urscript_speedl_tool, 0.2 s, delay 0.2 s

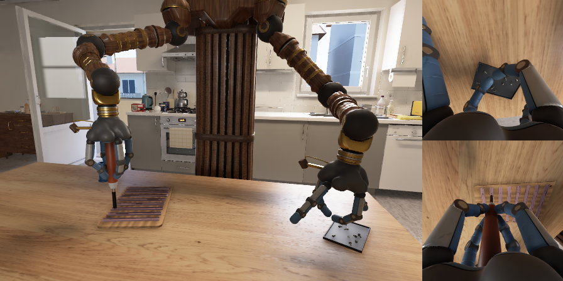R -309 255 724, 1 100 0, 71 -1 70, 22, tips 0 -25 177, 20 -1 178, 1 17 178, -21 1 177. L 354 359 638, -12 99 7, -40 -11 91, 5, tips 0 12 163, 146 0 157, 0 -12 163, -146 0 157. Base. Camera 408, 0 20 98, 100 -1 0

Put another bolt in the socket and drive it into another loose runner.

speedl(in_tool([0.000, 0.000, 0.000, 0.00, 0.00, 0.00]), a=5) # right
rq_move(246) # right
set_thumb([0.000, 0.000, 0.000]) # right
set_index([0.000, 0.000, 0.000]) # right
set_middle([0.000, 0.000, 0.000]) # right
set_ring([0.000, 0.000, 0.000]) # right
speedl(in_tool([-0.065, -0.065, 0.019, 0.15, -0.10, -0.14]), a=5) # left
rq_move(249) # left
set_thumb([0.000, 0.000, 0.000]) # left
set_index([0.000, 0.000, 0.000]) # left
set_middle([0.000, 0.000, 0.000]) # left
set_ring([0.000, 0.000, 0.000]) # left
set_base([0.000, 0.000, 0.00])
